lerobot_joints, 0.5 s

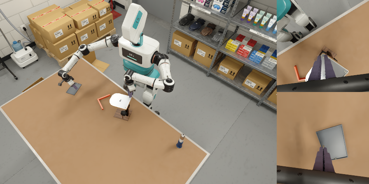R joints 68 51 -79 53 -93 90 -167, 475 -462 41, -25 8 -97, -22 -98 -2, 2. L joints 101 39 -92 119 -80 90 48, 370 130 236, -1 -1 -100, 52 85 -1, 12. Torso joints 378. Base. Camera 1201 757 1615, -51 -34 -79, -55 84 0
{"right_j1.pos": 67.7, "right_j2.pos": 50.7, "right_j3.pos": -79.3, "right_j4.pos": 52.6, "right_j5.pos": -92.6, "right_j6.pos": 90.1, "right_j7.pos": -166.5, "right_grip.pos": 1, "left_j1.pos": 100.8, "left_j2.pos": 39.5, "left_j3.pos": -91.7, "left_j4.pos": 119.0, "left_j5.pos": -79.8, "left_j6.pos": 90.1, "left_j7.pos": 47.8, "left_grip.pos": 9, "t1.pos": 377.6, "forward.pos": 0.0, "left.pos": 0.0, "turn_left.pos": 0.0}

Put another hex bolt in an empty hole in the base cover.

{"right_j1.pos": 66.4, "right_j2.pos": 61.9, "right_j3.pos": -74.8, "right_j4.pos": 83.5, "right_j5.pos": -90.1, "right_j6.pos": 83.2, "right_j7.pos": -159.9, "right_grip.pos": 0, "left_j1.pos": 97.9, "left_j2.pos": 30.2, "left_j3.pos": -87.8, "left_j4.pos": 104.9, "left_j5.pos": -76.9, "left_j6.pos": 91.8, "left_j7.pos": 15.5, "left_grip.pos": 0, "t1.pos": 377.6, "forward.pos": 0.0, "left.pos": 0.0, "turn_left.pos": 0.0}
